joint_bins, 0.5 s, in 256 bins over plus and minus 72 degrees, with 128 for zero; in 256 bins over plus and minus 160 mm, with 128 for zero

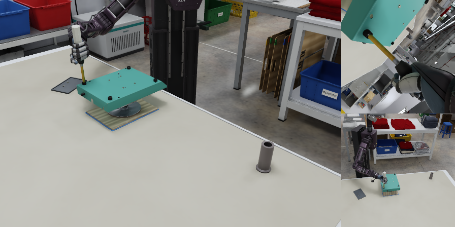R joints -10 46 32 91 -94 29 48, 484 -547 254, 76 -64 -9, 63 77 -13, 0, tips 29 53 86, 16 31 58, 5 30 58, -8 26 54, -18 25 52. Torso joints 709. Base. Camera 1664 -489 705, -83 22 -51, 25 97 1

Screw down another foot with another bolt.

129 128 127 126 129 128 127 0 128 128 128 128 128 128 129 128 128 128 128 128 128 128 128 128 128 128 128
